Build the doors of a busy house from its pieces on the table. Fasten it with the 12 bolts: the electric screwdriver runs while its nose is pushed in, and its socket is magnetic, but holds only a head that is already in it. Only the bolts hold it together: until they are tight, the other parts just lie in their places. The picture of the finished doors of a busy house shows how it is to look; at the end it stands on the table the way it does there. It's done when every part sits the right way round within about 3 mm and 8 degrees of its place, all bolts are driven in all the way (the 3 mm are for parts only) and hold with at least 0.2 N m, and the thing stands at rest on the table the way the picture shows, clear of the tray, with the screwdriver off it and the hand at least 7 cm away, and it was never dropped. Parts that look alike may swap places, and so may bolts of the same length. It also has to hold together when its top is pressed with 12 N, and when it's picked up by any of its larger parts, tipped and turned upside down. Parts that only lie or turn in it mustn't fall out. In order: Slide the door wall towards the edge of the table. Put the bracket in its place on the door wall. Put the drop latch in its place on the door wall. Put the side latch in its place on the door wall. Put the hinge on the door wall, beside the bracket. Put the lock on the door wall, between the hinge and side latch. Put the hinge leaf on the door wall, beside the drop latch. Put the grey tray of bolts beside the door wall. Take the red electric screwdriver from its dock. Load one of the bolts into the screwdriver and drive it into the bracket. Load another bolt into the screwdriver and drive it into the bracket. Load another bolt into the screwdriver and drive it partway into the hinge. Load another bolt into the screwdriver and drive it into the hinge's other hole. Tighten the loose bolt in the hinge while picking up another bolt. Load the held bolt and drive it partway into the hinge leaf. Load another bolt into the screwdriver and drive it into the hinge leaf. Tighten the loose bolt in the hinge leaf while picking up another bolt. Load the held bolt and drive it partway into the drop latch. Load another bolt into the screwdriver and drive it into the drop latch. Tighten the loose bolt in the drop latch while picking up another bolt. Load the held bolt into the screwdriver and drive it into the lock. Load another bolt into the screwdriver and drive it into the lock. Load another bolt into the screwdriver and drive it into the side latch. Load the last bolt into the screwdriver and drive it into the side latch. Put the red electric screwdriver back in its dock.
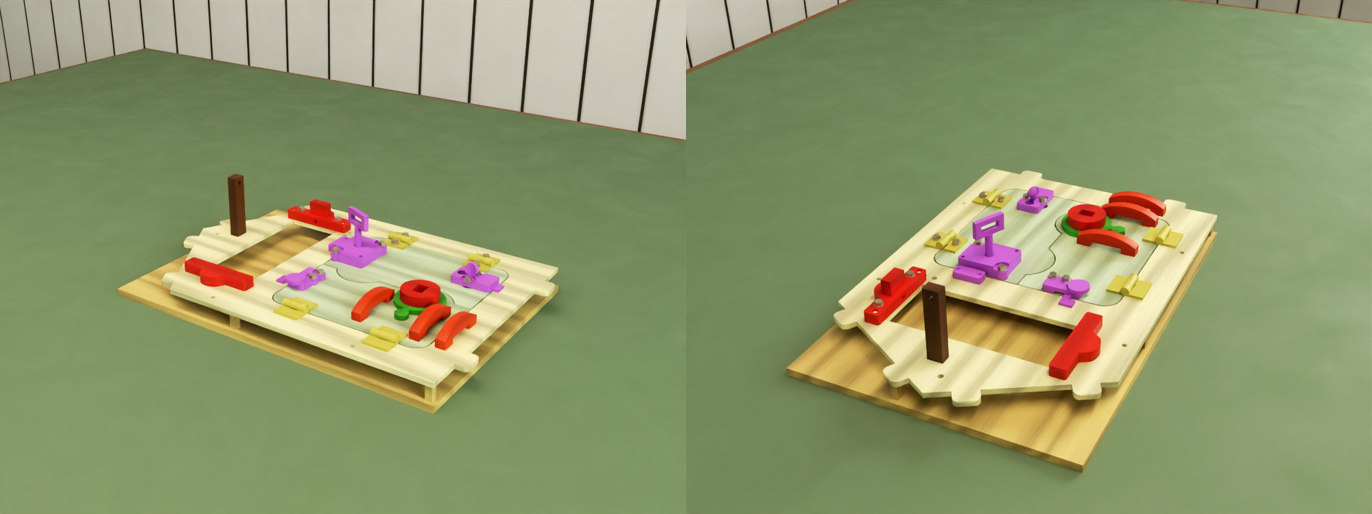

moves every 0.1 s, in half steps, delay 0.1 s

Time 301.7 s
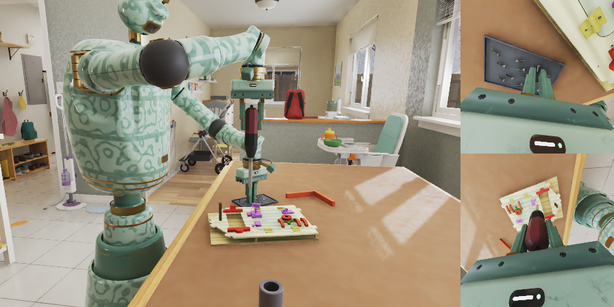C512 R516528455499600501400499498034e469490401 L521604513500600499419499441008e489544578

L497508499
L498506501
L498506501
L498498501
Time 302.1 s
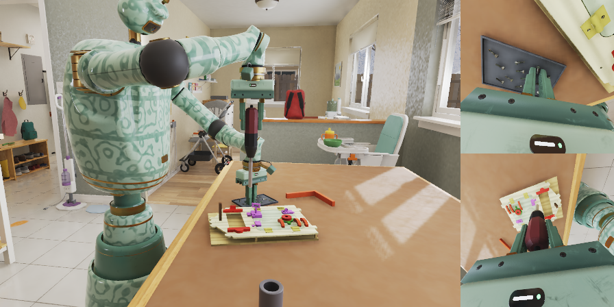C512 R516528455499600501400499498034e469490401 L520605513500600499419499441008e489545578

hold
hold
hold
hold
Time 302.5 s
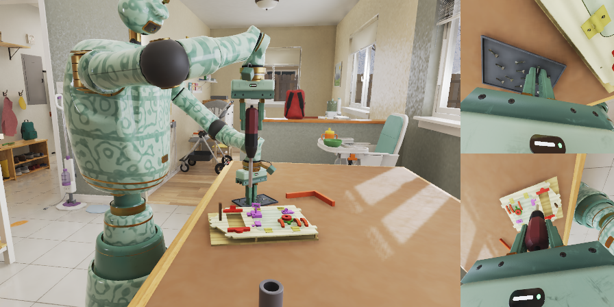C512 R516528455499600501400499498034e469490401 L520605513500600499419499441008e489545578

hold
L500500500500500500491
hold
hold
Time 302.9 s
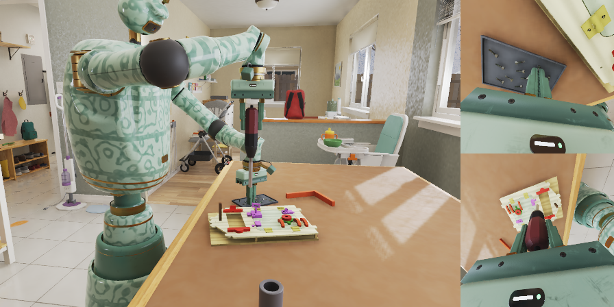C512 R516528455499600501400499498034e469490401 L520605513499600499419499441002e489545578

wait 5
L498498501
L498492501
L498482501
L498468501
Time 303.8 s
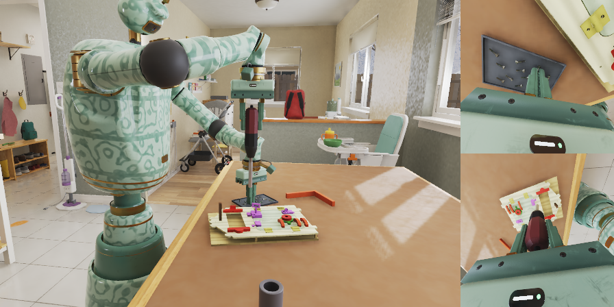C512 R516528455499600501400499498034e469490401 L520604513500600499419499441002e489545578

L498460501
L498466501
L498478501
hold
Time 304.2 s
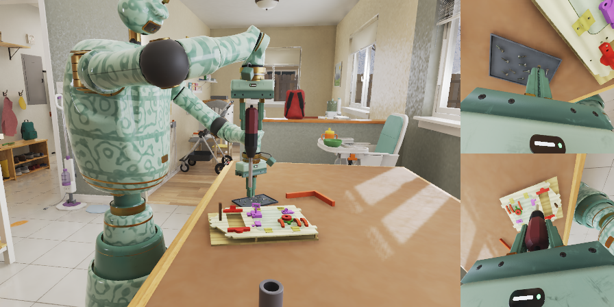C512 R516528455499600501400499498034e469490401 L520597514500600499419499441002e491542580

L500496500
hold
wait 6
L498496501
L497484495
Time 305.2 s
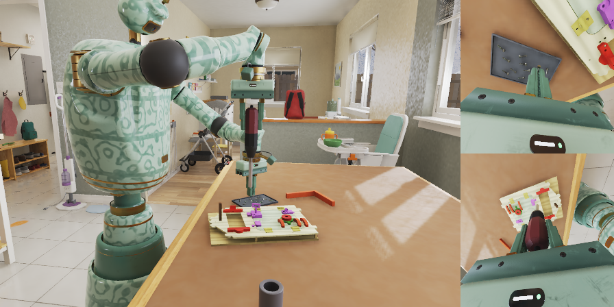C512 R516528455499600501400499498034e469490401 L520597514500600499419499441002e491542580

L493466490
R498496501 L489446481498500494500
R500496507 L488434475497496488500
R504498524 L488442472491488475500
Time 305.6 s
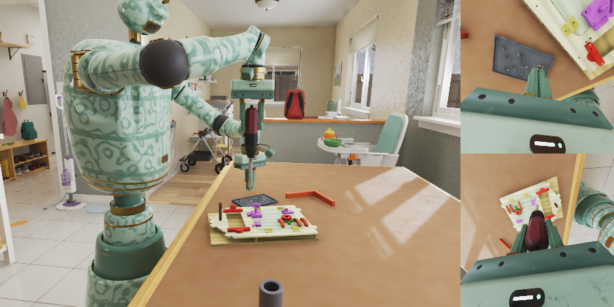C512 R516528456499600501400499498034e469490401 L519588511503600498419501441002e493539579

R509498542 L493460471483482461500
R514498568 L495480472474478447500
R520496588 L500488471470474441500
R520498595 L500492471466474439500
